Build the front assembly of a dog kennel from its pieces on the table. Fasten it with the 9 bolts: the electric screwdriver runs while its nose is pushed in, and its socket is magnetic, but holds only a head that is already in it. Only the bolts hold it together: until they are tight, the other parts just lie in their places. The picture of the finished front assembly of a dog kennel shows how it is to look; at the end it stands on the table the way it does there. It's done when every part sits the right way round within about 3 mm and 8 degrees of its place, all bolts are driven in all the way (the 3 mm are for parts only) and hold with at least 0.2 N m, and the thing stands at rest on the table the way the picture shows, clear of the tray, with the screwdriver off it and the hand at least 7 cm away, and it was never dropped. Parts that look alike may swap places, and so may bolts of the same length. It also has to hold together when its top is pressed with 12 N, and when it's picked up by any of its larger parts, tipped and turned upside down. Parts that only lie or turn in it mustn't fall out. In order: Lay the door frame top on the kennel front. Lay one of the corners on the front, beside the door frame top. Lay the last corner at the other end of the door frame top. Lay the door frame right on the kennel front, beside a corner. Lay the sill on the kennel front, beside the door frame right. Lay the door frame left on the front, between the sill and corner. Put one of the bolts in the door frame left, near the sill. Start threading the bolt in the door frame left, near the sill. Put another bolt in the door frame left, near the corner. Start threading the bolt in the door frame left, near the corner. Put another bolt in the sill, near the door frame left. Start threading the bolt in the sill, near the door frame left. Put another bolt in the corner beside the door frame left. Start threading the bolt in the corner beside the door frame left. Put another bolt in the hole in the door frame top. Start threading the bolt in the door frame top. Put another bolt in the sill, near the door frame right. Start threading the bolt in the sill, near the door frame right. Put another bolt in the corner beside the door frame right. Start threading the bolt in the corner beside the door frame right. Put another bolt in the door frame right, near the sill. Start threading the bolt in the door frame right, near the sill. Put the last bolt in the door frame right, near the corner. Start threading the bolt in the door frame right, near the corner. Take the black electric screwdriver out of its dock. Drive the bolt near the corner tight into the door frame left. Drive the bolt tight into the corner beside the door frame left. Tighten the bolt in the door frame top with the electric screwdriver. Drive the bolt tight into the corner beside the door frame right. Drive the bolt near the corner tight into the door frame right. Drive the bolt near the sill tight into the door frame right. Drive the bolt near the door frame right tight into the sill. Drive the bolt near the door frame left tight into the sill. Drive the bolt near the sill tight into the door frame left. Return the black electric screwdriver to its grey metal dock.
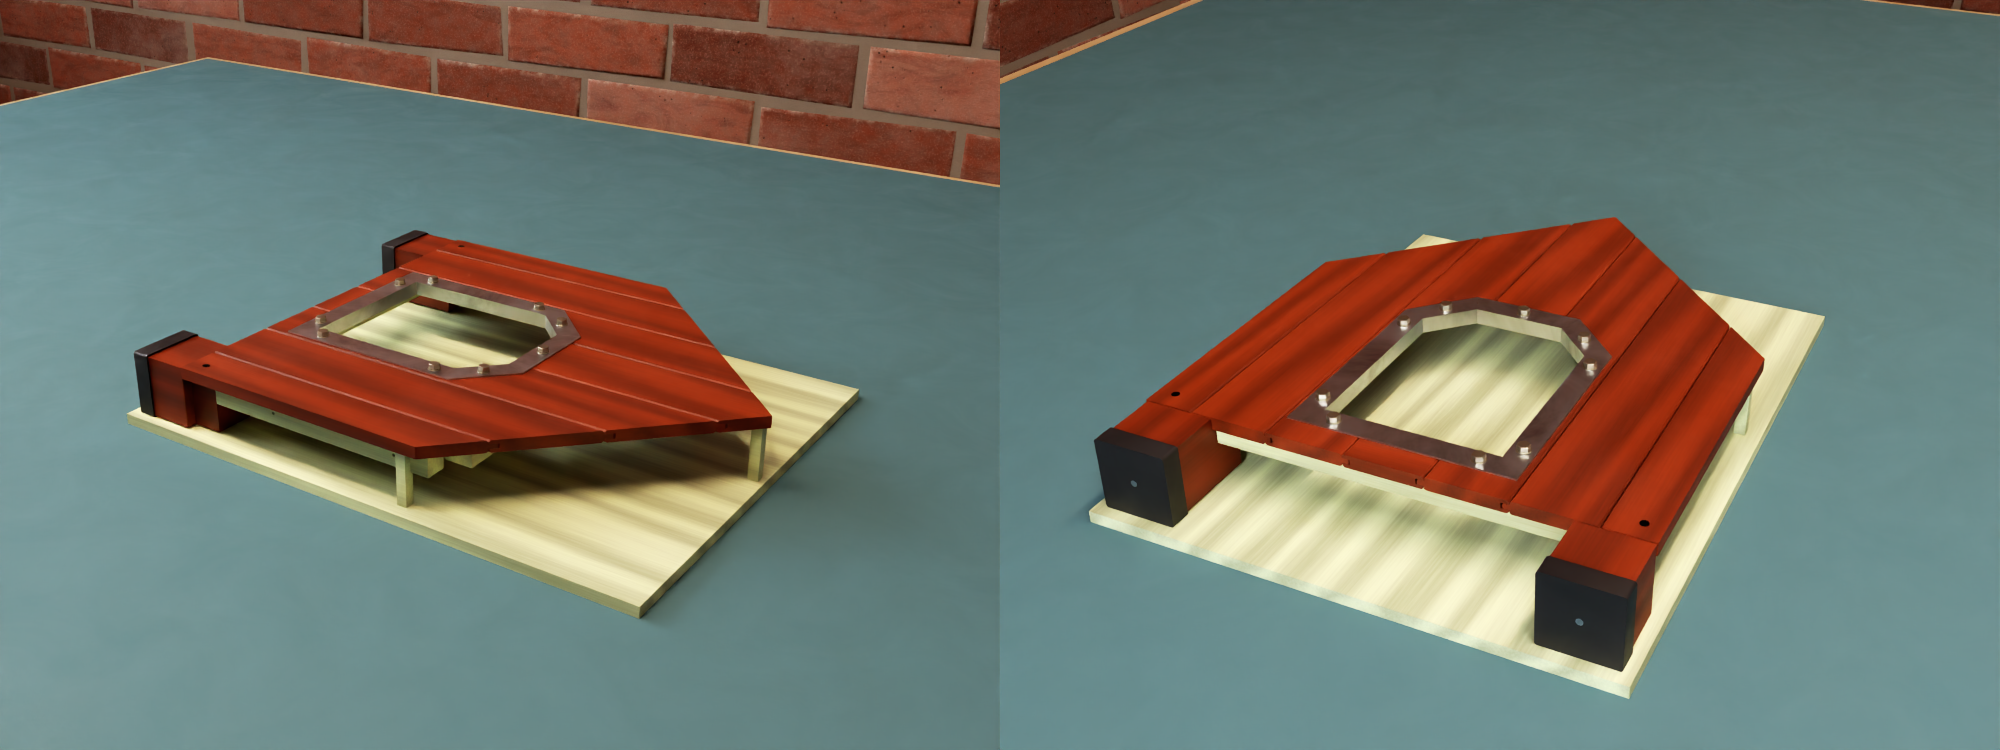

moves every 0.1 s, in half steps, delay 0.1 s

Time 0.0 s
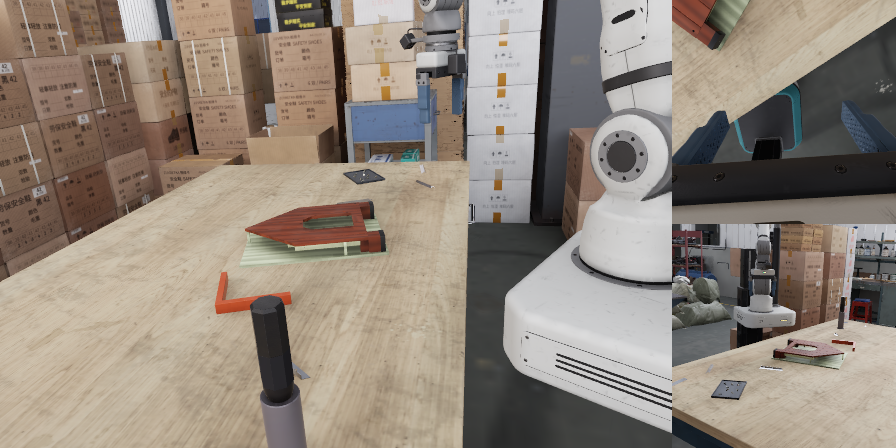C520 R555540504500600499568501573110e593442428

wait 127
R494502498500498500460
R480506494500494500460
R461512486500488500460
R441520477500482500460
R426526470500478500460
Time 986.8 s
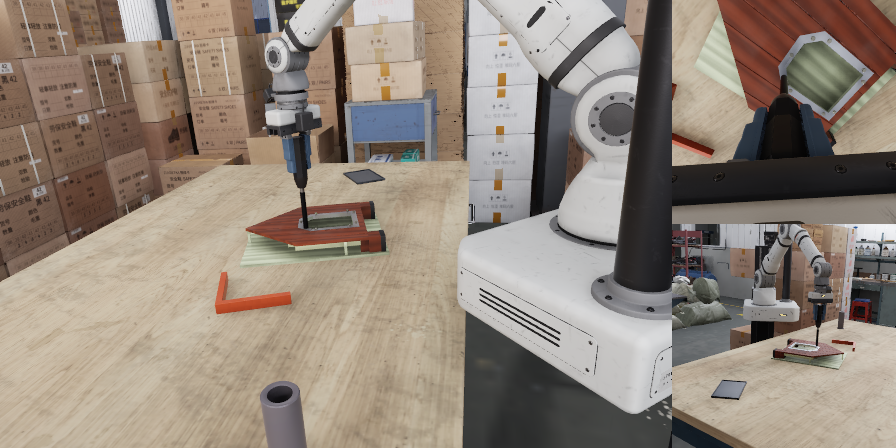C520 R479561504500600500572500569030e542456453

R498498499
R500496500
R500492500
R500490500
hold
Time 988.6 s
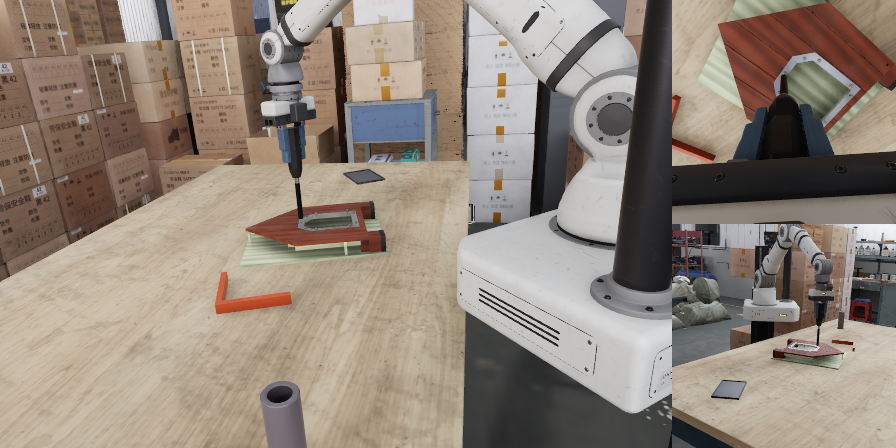C520 R476558513500600500572500569030e540460457

hold
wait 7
R500498500
R500502500
R499506502
R497508501
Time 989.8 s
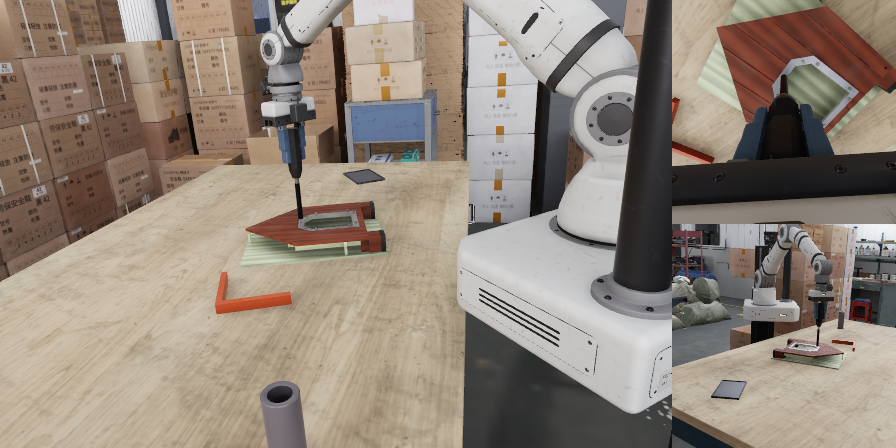C520 R476558513500600500572500569030e540461458

R498508499
R501506498
R500510500
R500512500
R498512499
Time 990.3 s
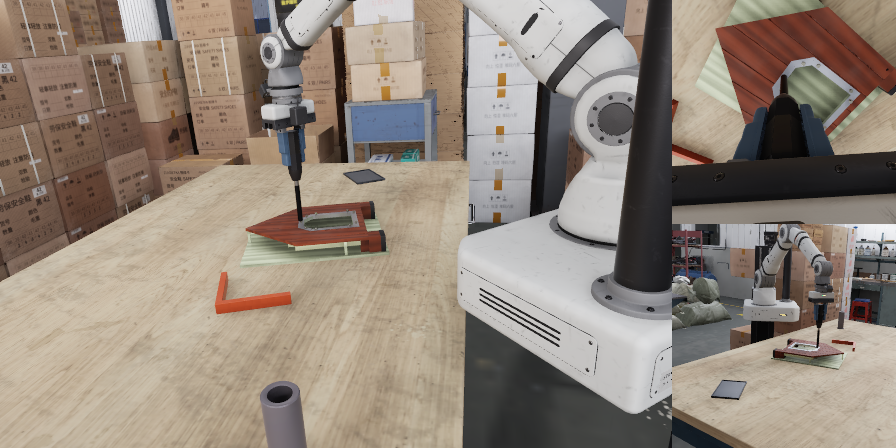C520 R476560514500600500572500569030e539462458

R499512497
R501514498
R501514498
R500516500
R498516499
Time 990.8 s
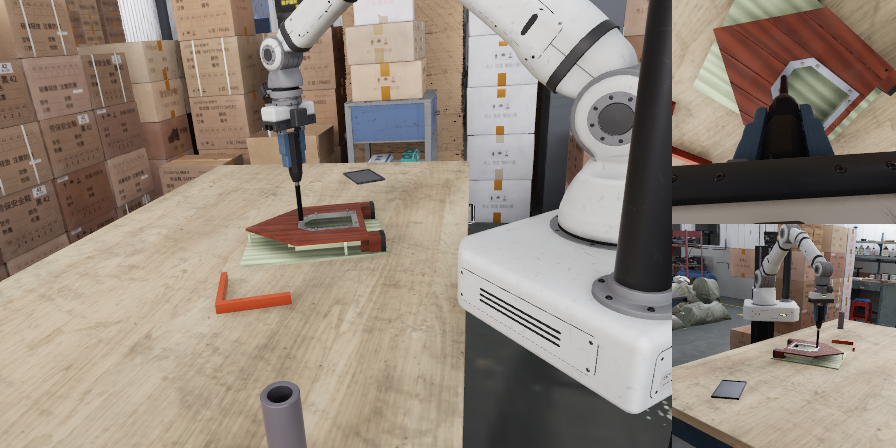C520 R476560514501600501572499569030e539462458

R500518500
hold
R497514501
R497514501
hold
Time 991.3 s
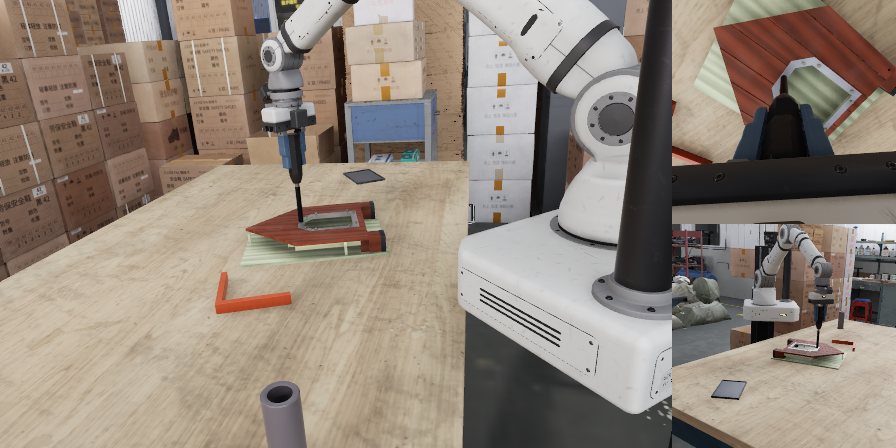C520 R476561514500600500572500569030e539462459

R500514500
hold
hold
hold
hold
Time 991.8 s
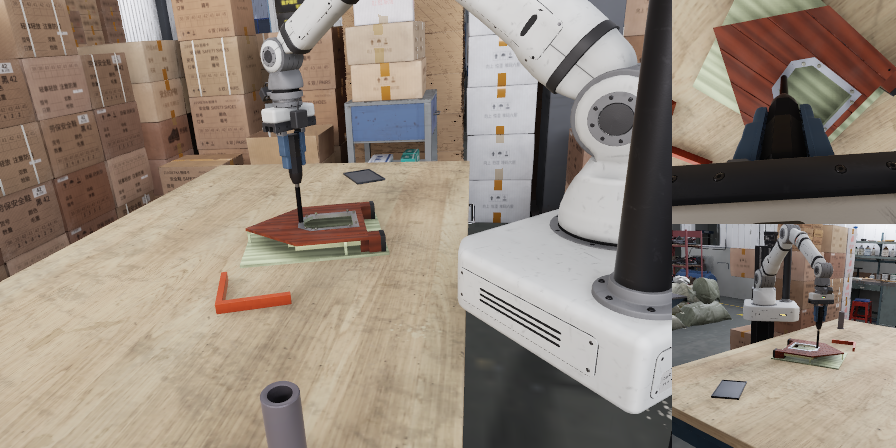C520 R476561514500600500572500569030e539462459

hold
hold
hold
hold
hold
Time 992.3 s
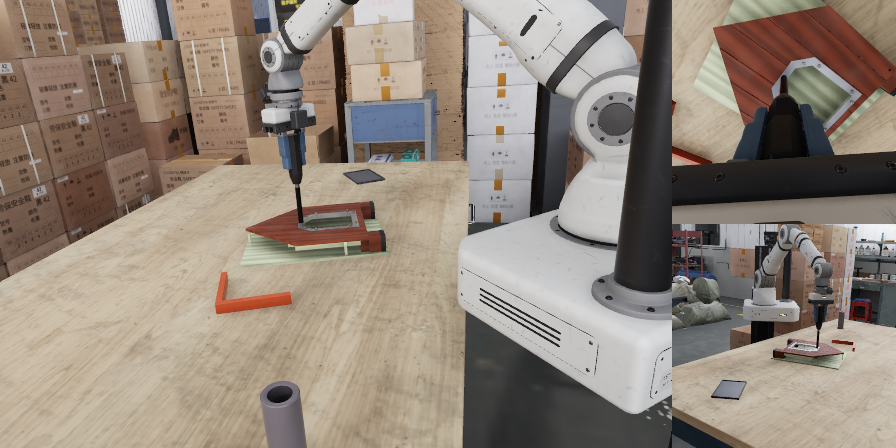C520 R476561514500600500572500569030e539462459

hold
hold
hold
hold
hold
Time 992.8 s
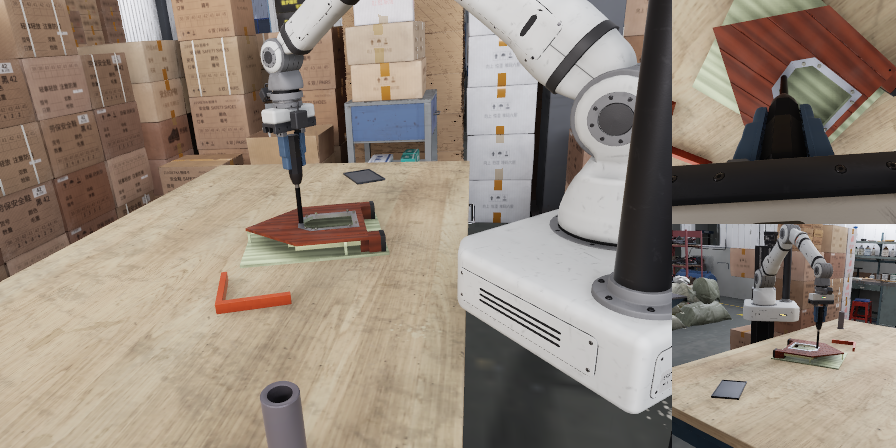C520 R476561514500600500572500569030e539462459

hold
hold
hold
hold
hold
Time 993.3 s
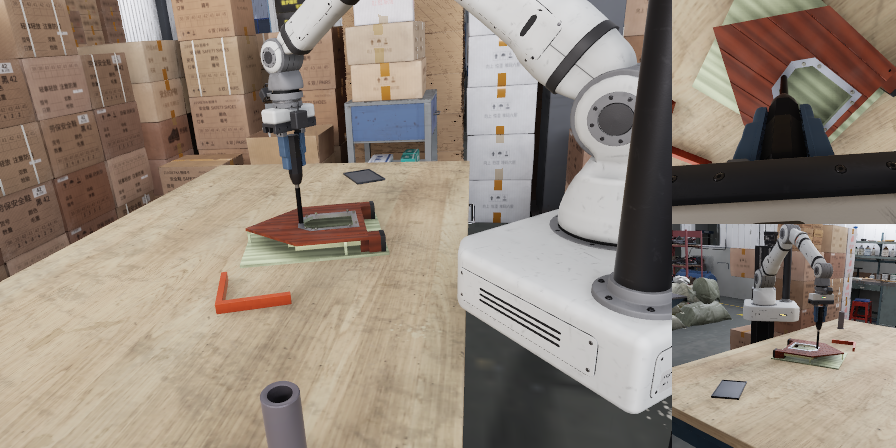C520 R476561514500600500572500569030e539462459

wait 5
R498508499
R498504499
R498500499500498500500
R499498502499496502500
R500498500499496502500
R498498499
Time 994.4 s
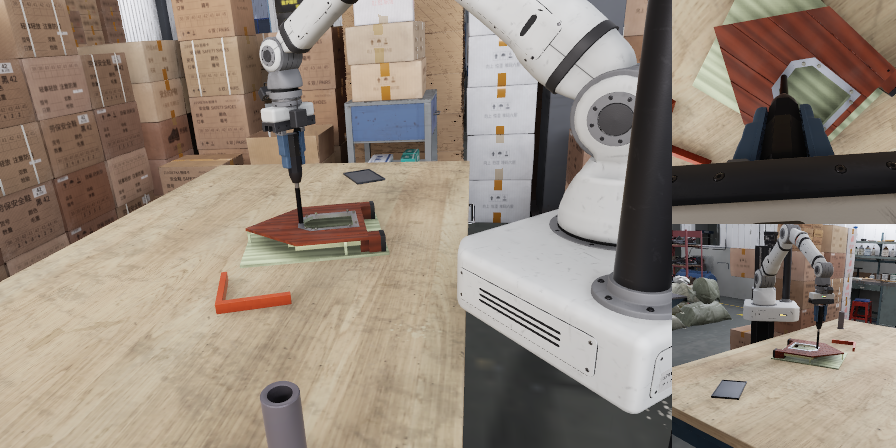C520 R476561514500600500571500570030e539462458

R498496499
R498492499
R500492500
hold
hold
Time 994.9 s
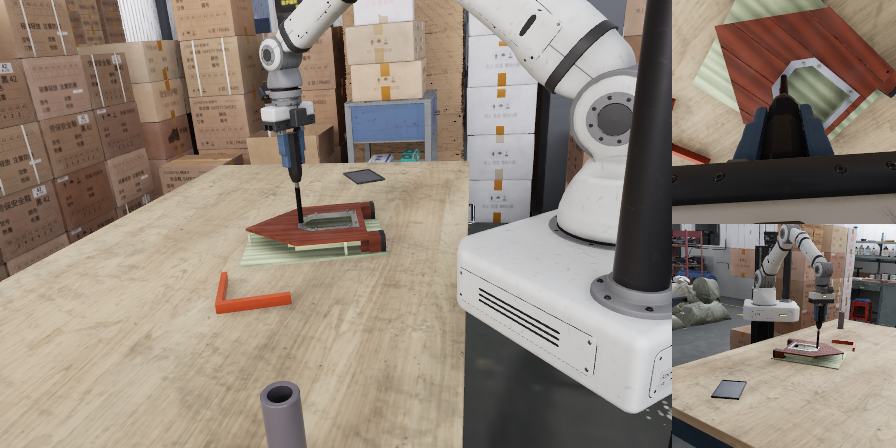C520 R475560514500600500571500571030e539462458

hold
hold
hold
R501494503
R502488508500502500500
R507486522500504500500
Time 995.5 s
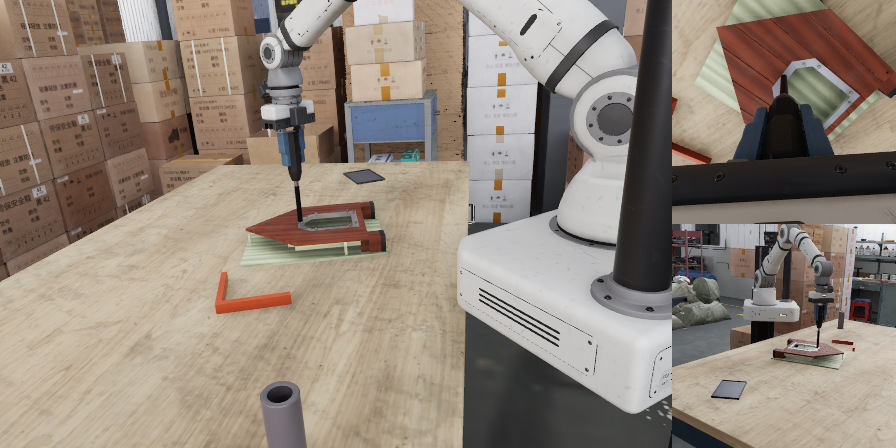C520 R476559514500600500571500570030e540462459

R510488538500504500500
R511496544
R509502533
R505502518
hold
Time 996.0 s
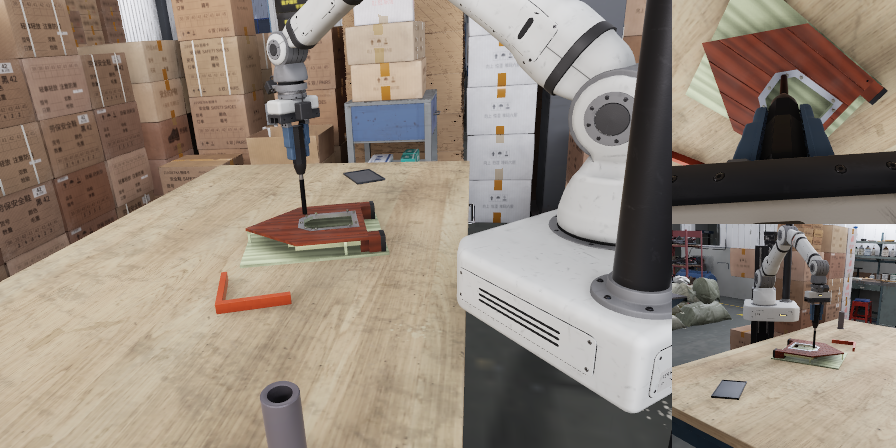C520 R478558523500600500572500569030e540465463

R502498501
hold
hold
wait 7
R501500498
R503502499
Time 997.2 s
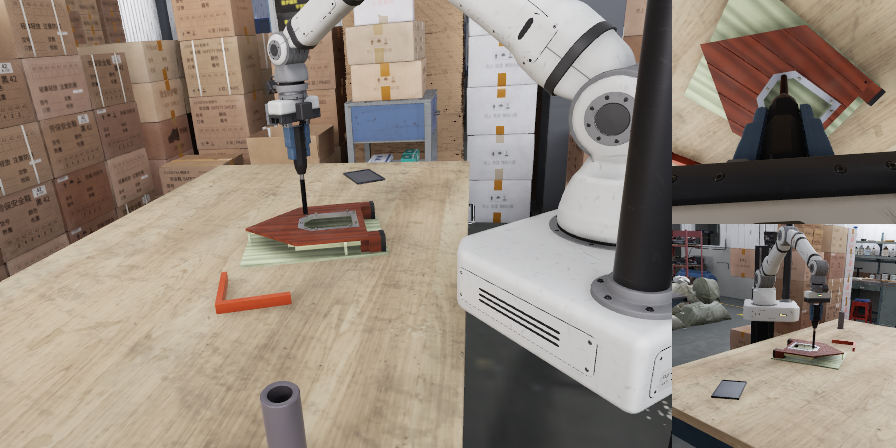C520 R478559523500600500572500569030e540465463

R503504499
R503506499
R501506498
R500508500
R500510500
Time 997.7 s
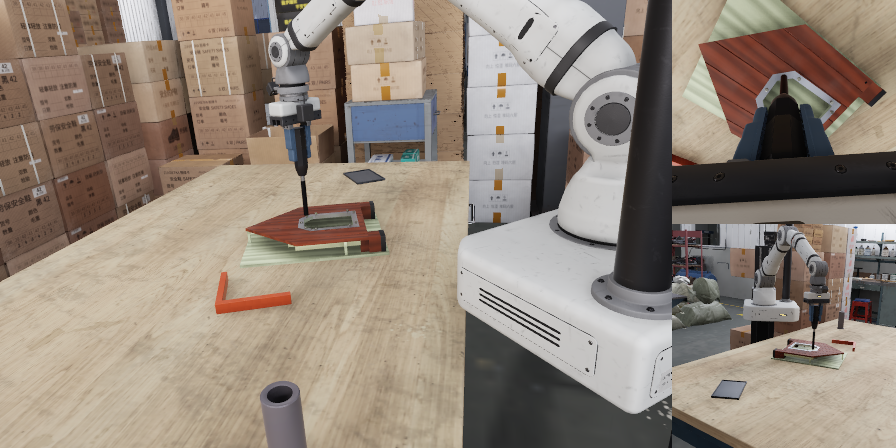C520 R478560523500600500572500569030e540465463

R500512500
hold
R500510500
R500510500
R500510500
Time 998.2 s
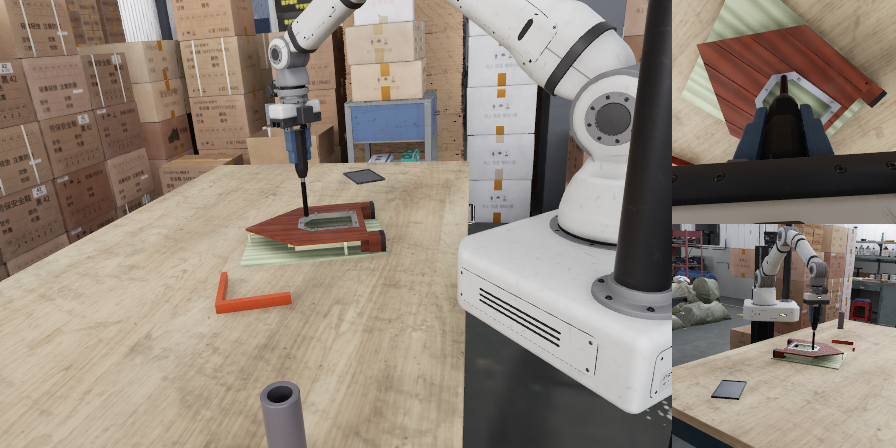C520 R478561523500600500572500569030e540465463

R501510498
R501510498
R500510500
R500510500
hold
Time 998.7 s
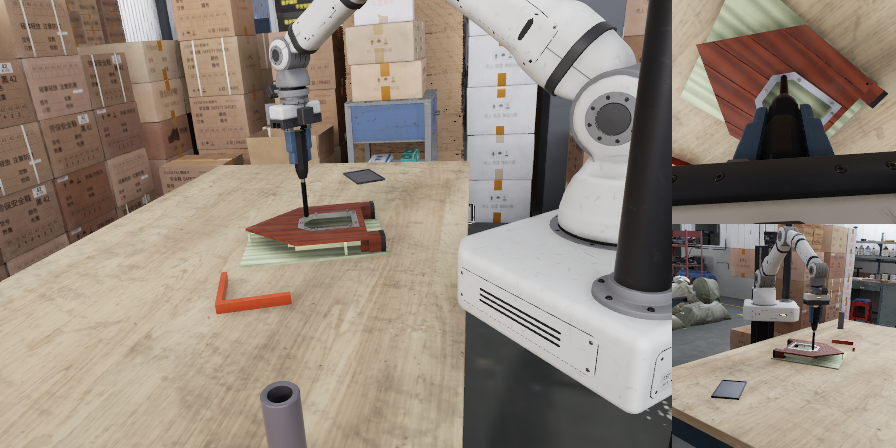C520 R478561523500600500572500569030e540466464

hold
hold
R500510500
hold
hold
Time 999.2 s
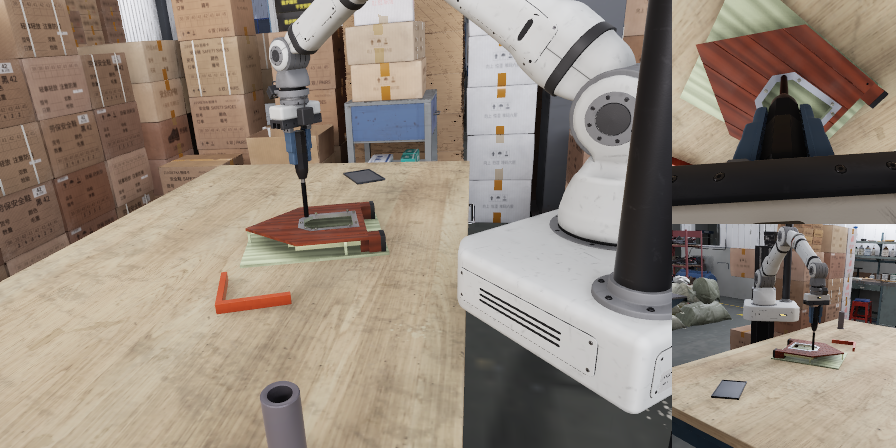C520 R478561523500600500572500569030e540466464

hold
hold
hold
hold
hold
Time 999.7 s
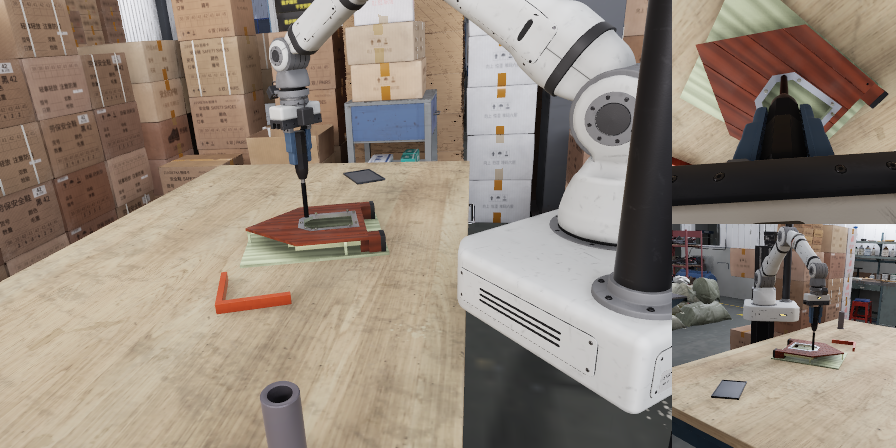C520 R478561523500600500572500569030e540466464

hold
hold
hold
hold
hold
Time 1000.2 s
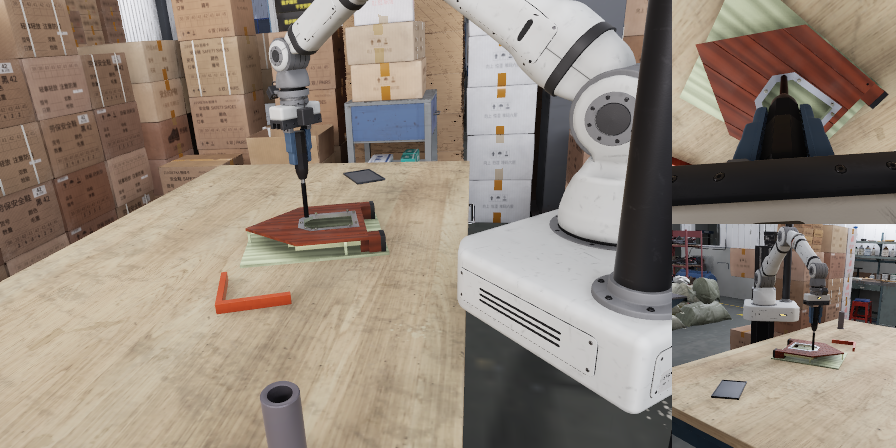C520 R478561523500600500572500569030e540466464

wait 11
R500506500
R500502500
R500500500500498500500
R501498498500496500500
R501496498
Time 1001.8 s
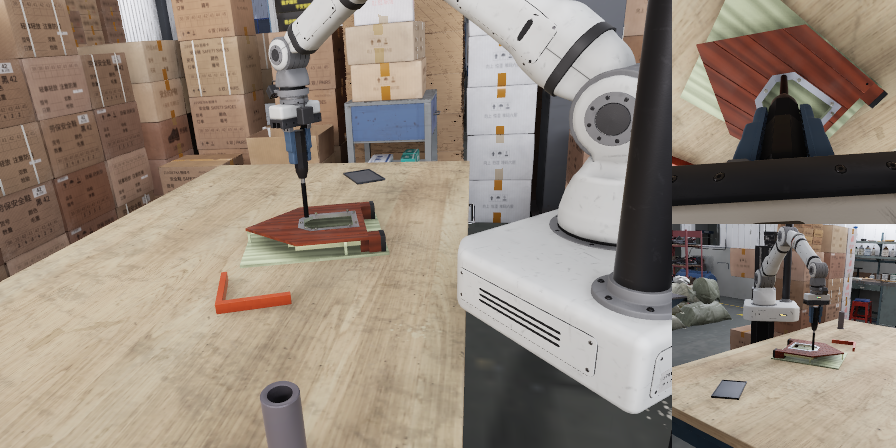C520 R478561523500600500572500570030e540465464

R501496498500498500500
R500494500
R502492501
R502490501
hold
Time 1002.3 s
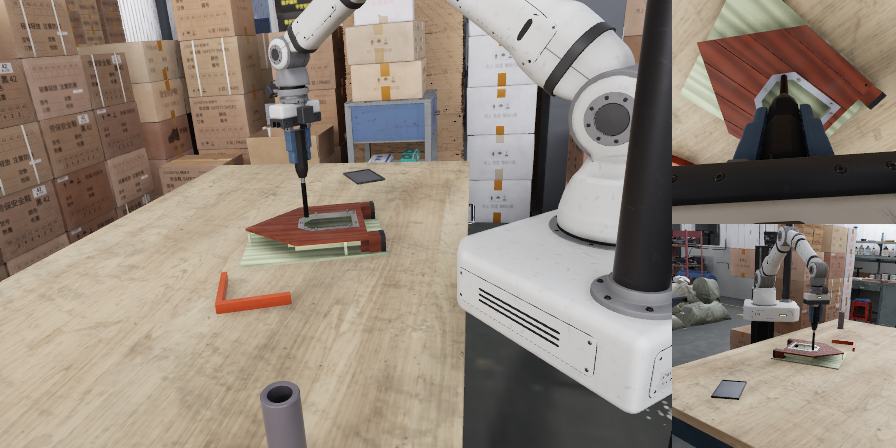C520 R478560523500600499571500571030e540465463

hold
hold
hold
hold
R501496498
R503490502500502500500
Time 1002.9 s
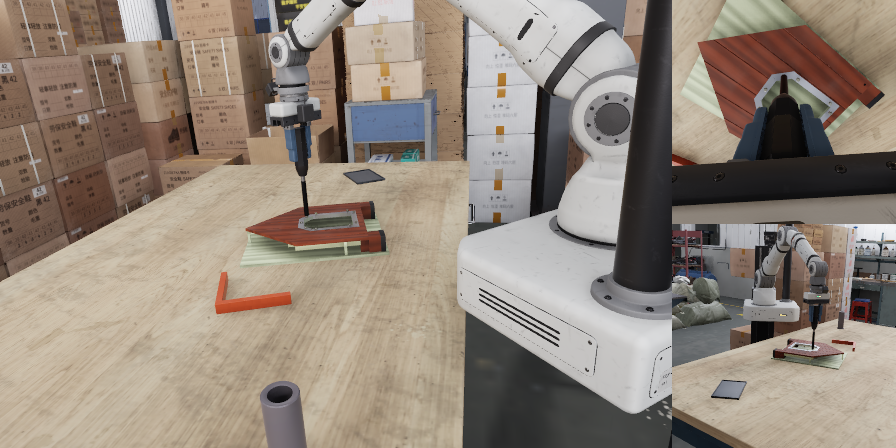C520 R478560523500600500571500571030e540465463

R510486507
R523486513500504500500
R527492513
R521498512
R513500506
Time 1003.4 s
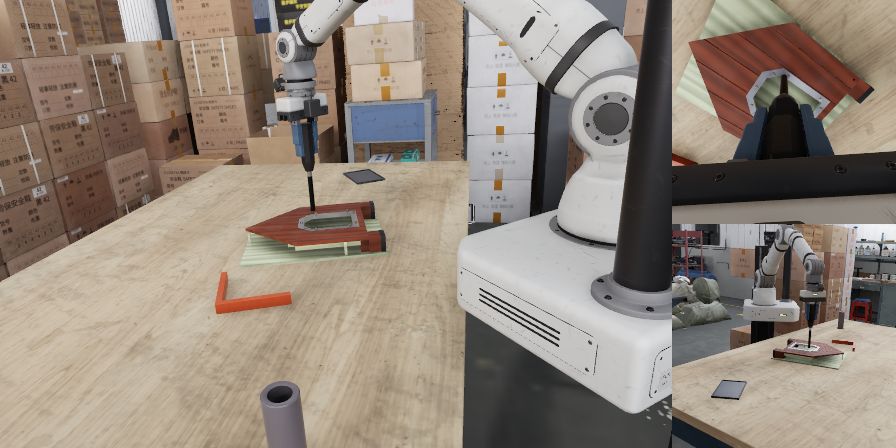C520 R483558526500600500572500569030e543463464

hold
hold
R500498500
hold
hold
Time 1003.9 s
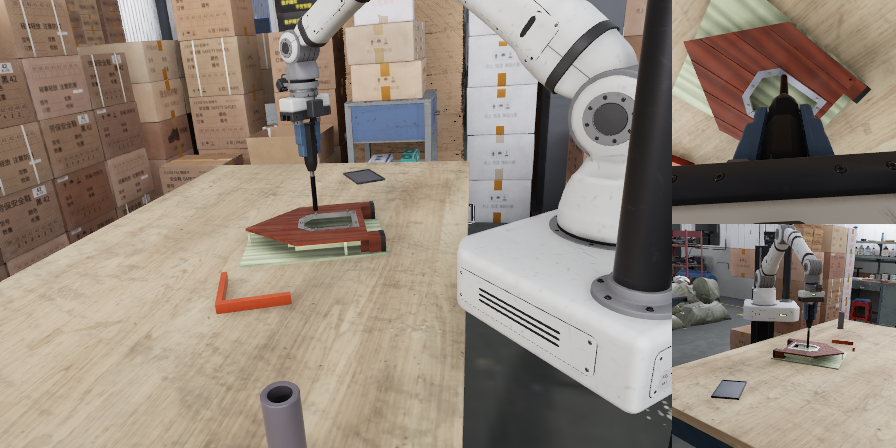C520 R484558526500600500572500569030e543463464

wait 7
R500502500
R500506500
R500508500
R500506500
R500506500
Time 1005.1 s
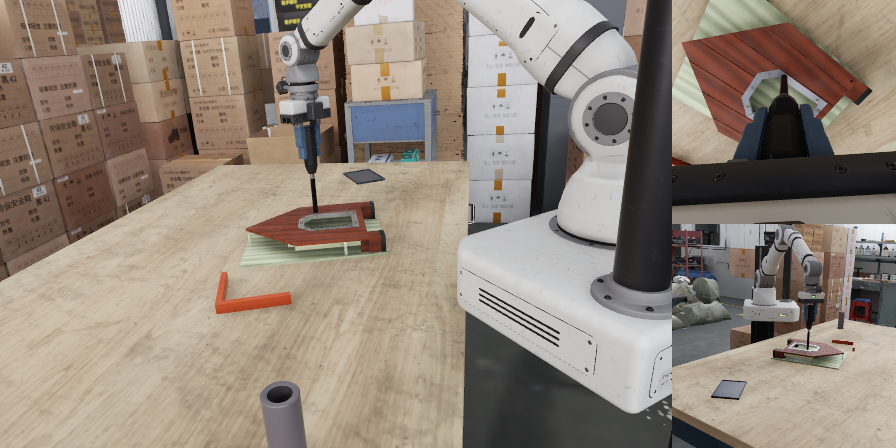C520 R484559527500600500572500569030e543464465

R500508500
R500510500
R500512500
R500512500
R500512500
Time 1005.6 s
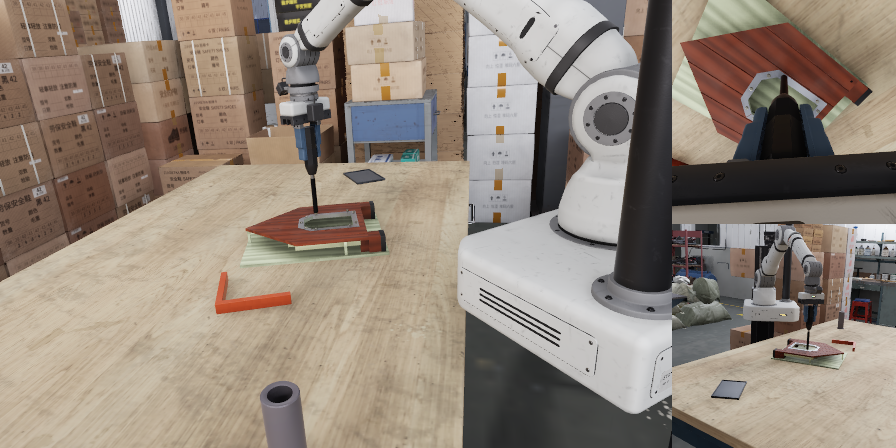C520 R484560527500600500572500569030e543464465

R498512499
R498514499
hold
hold
R500512500
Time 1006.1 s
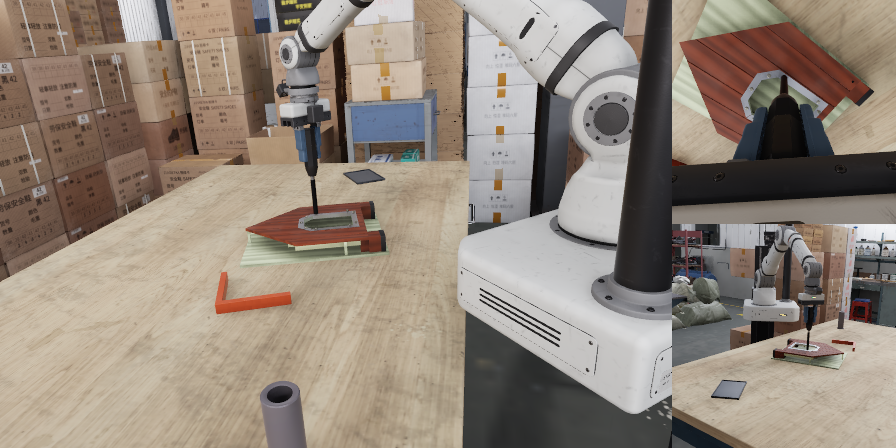C520 R484561527500600500572500569030e543465465

hold
hold
hold
hold
hold
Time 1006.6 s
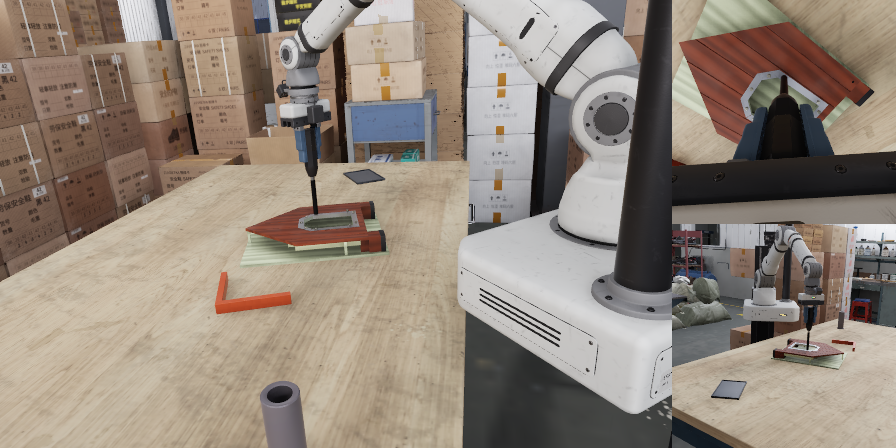C520 R484561527500600500572500569030e542465465

hold
hold
hold
hold
hold
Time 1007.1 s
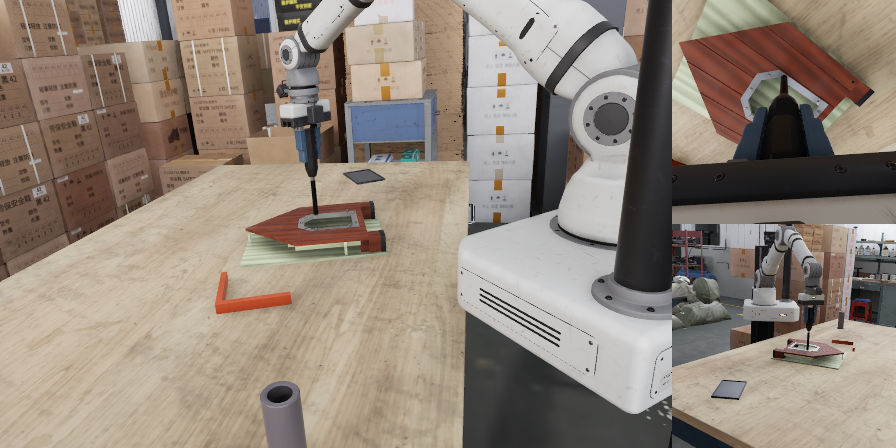C520 R484561527500600500572500569030e542465465

hold
hold
hold
hold
hold
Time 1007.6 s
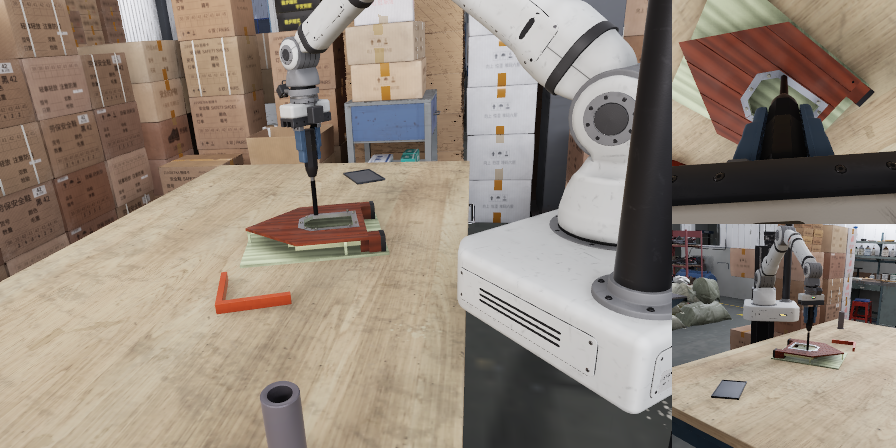C520 R484561527500600500572500569030e542465465

hold
hold
hold
hold
hold
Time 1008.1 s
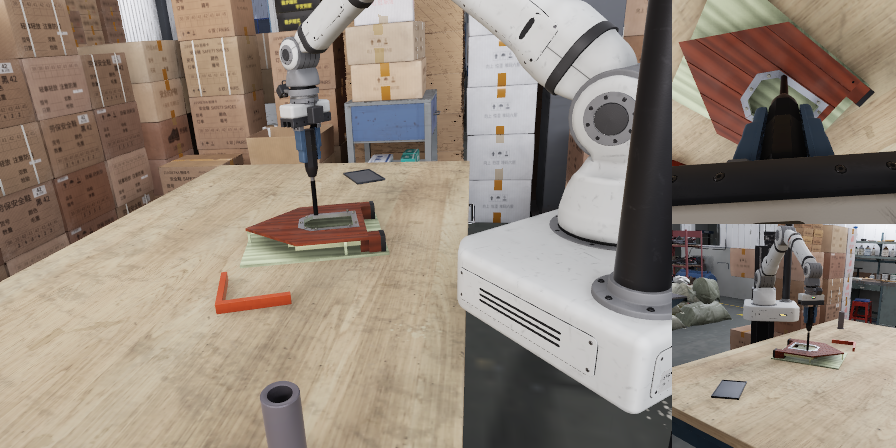C520 R484561527500600500572500569030e542465465

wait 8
R500506500
R500504500
R500500500500498500500
R500500500500496500500
R500498500
R500496500500498500500
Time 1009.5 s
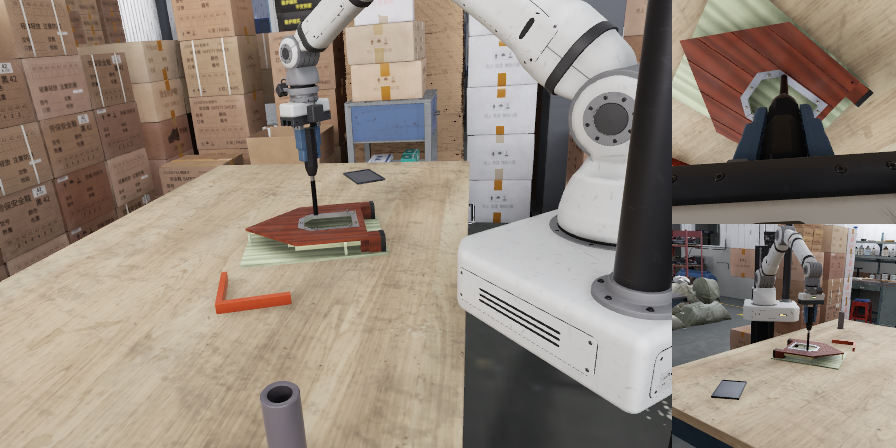C520 R484561527500600499571500570030e543464465

R500494500
R501492498
hold
hold
R500496500
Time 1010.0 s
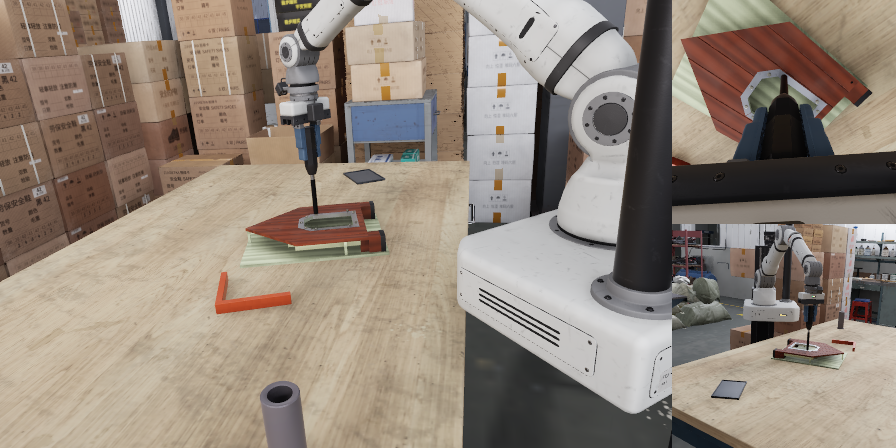C520 R484560526500600500571500571030e543464465

hold
hold
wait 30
R503494499
R504490501500502500500
R516486501500504500500
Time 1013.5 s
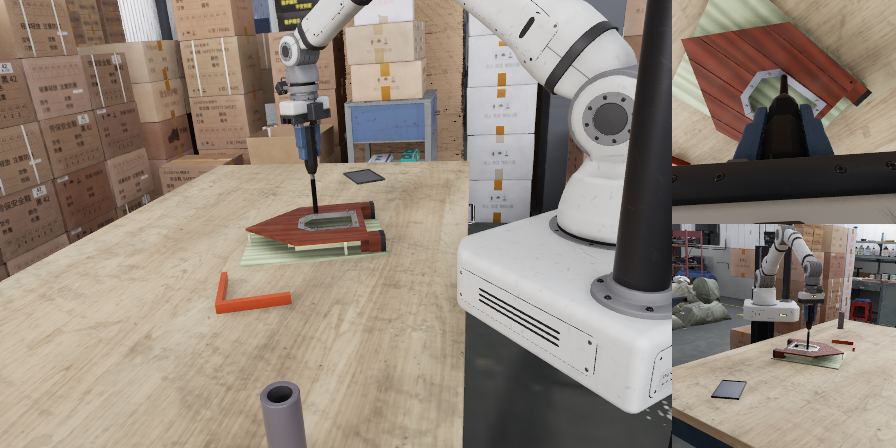C520 R484559527500600499571500570030e543464465

R531486504
R548488504500502500500
R561494503
R562496501
R558498500
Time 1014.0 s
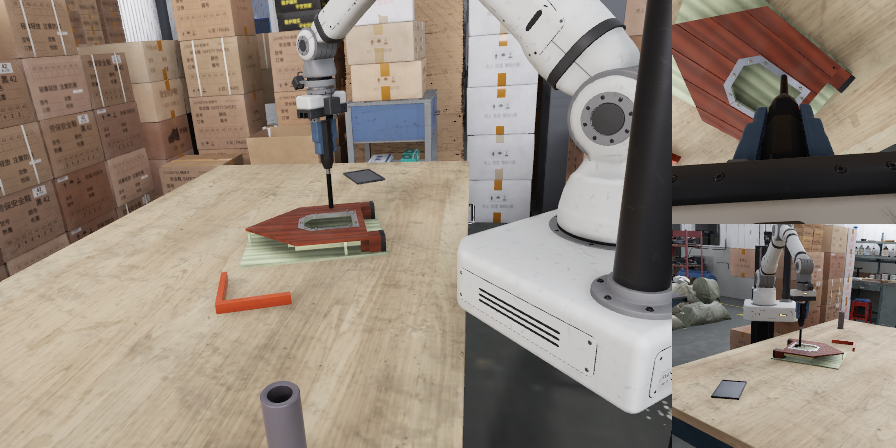C520 R497557527500600499572500569030e550457464

R542500499
R524502500
R512502501
hold
hold
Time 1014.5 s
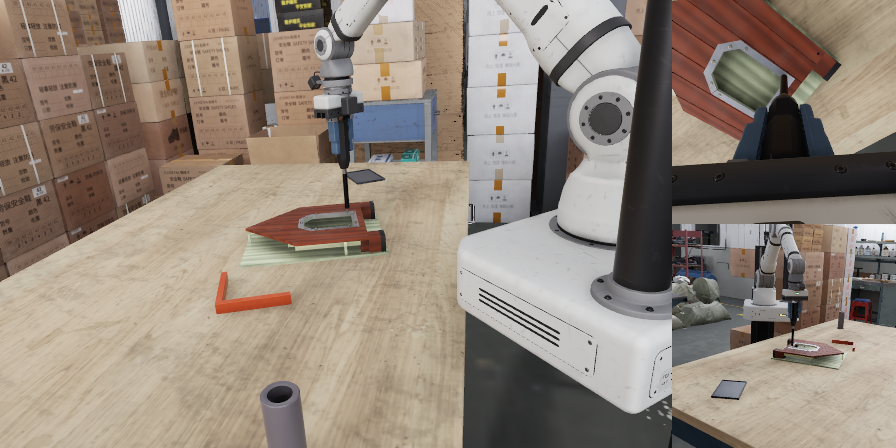C520 R503558528500600499572500569030e554455463

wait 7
R500500500
R500502500
R498504499
R498506499
R500506500
R500506500
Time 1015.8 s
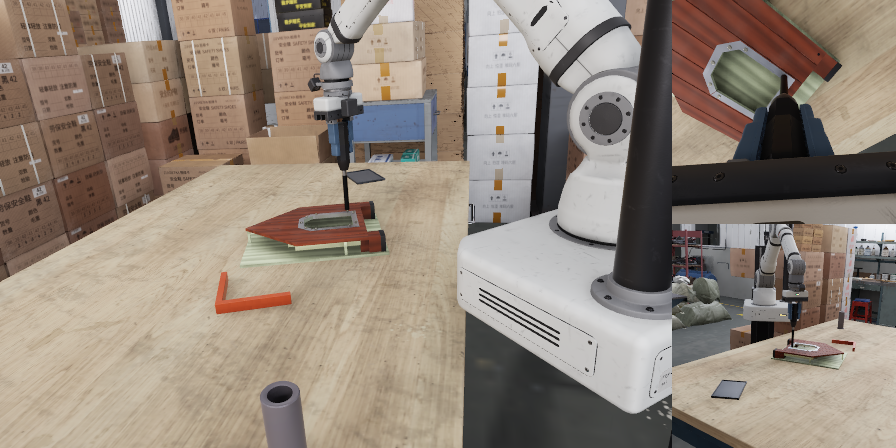C520 R503560528501600499572500569030e553456464

R501504498
R501508498
R501510498
R500510500
R500510500
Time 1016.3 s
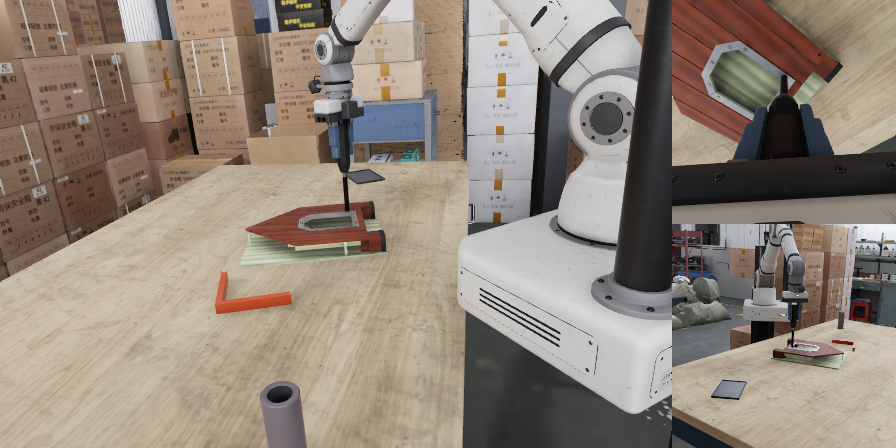C520 R503560527500600500572500569030e553456464

hold
R501510498
R501510498
R500510500
R500510500
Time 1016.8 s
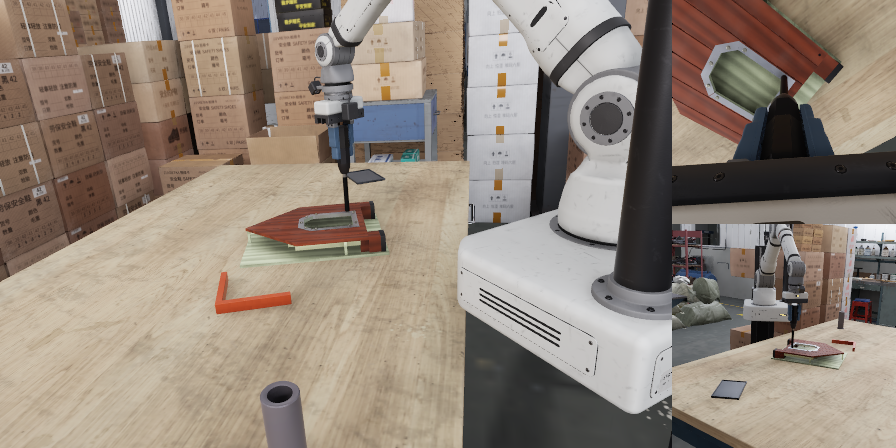C520 R503561527500600500572500569030e553456464

R500512500
hold
hold
hold
hold
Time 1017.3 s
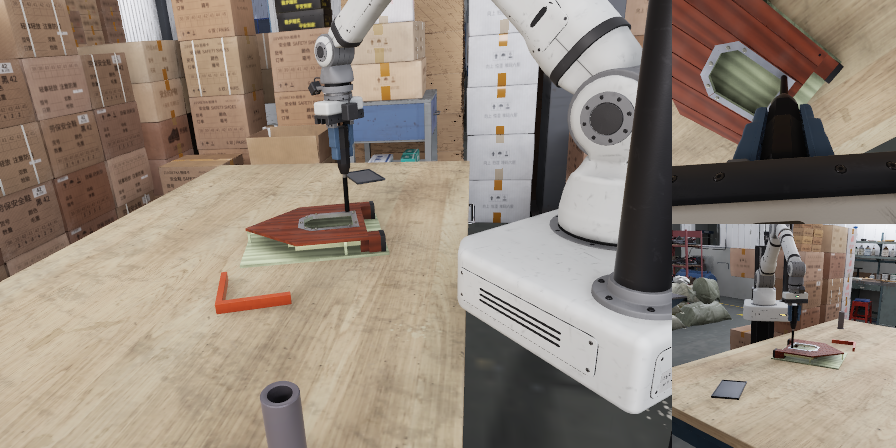C520 R503561527500600500572500569030e553456464

hold
hold
hold
hold
hold
